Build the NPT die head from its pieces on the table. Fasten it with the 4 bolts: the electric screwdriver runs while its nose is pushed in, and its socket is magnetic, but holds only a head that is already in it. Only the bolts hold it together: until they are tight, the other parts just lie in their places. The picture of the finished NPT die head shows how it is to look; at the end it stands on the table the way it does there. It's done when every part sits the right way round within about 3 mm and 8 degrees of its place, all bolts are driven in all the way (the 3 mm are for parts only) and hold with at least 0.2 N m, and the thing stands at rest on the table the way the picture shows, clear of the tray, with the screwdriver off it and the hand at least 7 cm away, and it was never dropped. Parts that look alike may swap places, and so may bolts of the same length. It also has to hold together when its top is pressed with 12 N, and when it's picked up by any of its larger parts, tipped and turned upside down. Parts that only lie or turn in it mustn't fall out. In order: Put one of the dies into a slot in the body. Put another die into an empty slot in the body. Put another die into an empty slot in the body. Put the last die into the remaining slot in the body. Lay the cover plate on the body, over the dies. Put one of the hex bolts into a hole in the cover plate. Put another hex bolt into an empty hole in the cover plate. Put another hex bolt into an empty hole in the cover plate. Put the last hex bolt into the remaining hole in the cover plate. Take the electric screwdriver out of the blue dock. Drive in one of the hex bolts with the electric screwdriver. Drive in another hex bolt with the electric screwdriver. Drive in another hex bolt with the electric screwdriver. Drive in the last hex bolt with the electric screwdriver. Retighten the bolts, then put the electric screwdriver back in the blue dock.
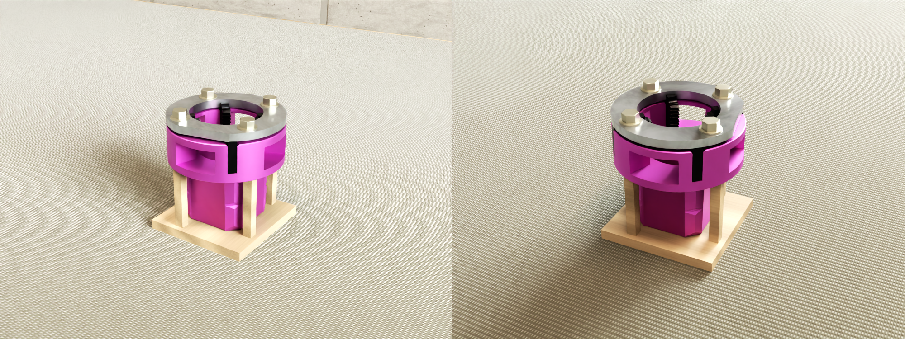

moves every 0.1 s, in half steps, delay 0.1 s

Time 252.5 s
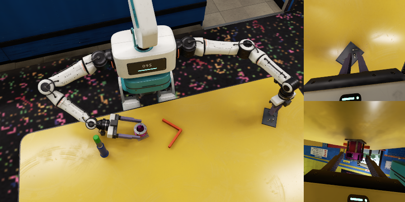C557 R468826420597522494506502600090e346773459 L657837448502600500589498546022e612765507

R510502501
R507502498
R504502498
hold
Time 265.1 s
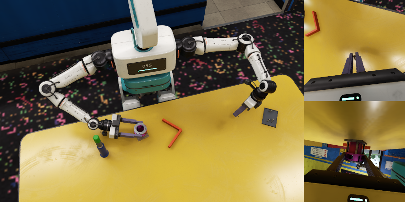C557 R470827420597522494506502600072e347774457 L596826439461592497561528574011e612763516

L395486487507484525500
L396486486507484525500
L397486484508484524500
L399486483508484524500
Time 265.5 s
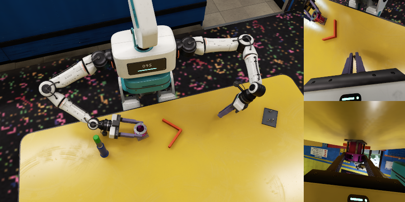C557 R470827420597522494506502600072e347774457 L573822437446584496546533583011e612764515

L399486486508484524500
L400486487509486525500
L400484484511486524500e501504479
Re497504503 L400486484511486524500
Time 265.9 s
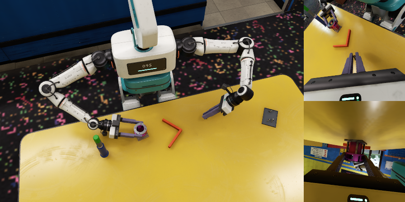C557 R470827420597522494506502600072e347774457 L550819434432573496530533590011e612765512

L400486484511488524500e499508472
Re499504501 L399486486511488524500
L396486486511488524500e496508463
Re497504503 L399490488514488524500
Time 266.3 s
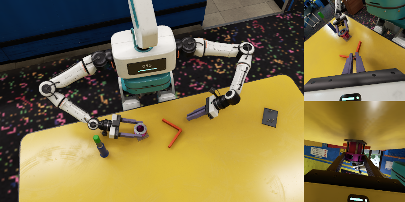C557 R470827419597522494506502600072e347775457 L527816430421561495516528595011e612768505

L406488487512490522500e493512458
L402490488514490524500
L400490484512490522500
L400490484514492524500
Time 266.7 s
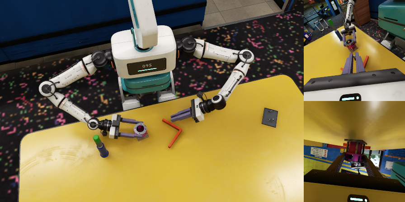C557 R470827419597522494506502600072e347774457 L505813428412547494504519598011e610772495

L403484484514492524500e478528441
L402484486514492524500
L402484488514492524500
L408492488512494519500
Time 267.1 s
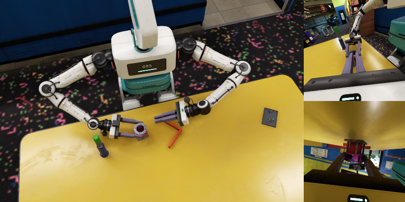C557 R470827419597522494506502600072e347775458 L482810425405531494496508600011e604779482

L416500488511496515500
L429506489506496511500
L437512491503498506500
L449518491500498503500
